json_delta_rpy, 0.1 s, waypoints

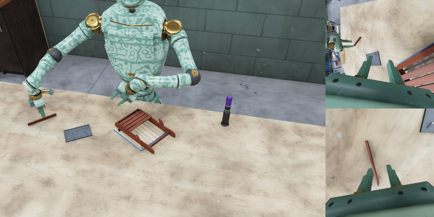R 534 -438 72, -1 0 -100, 68 73 0, 36. L 447 -7 173, 0 -71 -71, 0 71 -71, 41. Base. Camera 1659 533 1214, -74 -17 -65, -22 98 0

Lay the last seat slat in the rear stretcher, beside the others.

{"right": {"position": {"x": 0.1, "y": -3.2, "z": -2.6}}, "left": {"position": {"x": -0.2, "y": 0.3, "z": 0.9}, "rotation": {"roll": 0.4, "pitch": 0.1, "yaw": 0.0}}, "base": {"forward": 0.0, "left": -0.3, "turn_left": 0.0}}
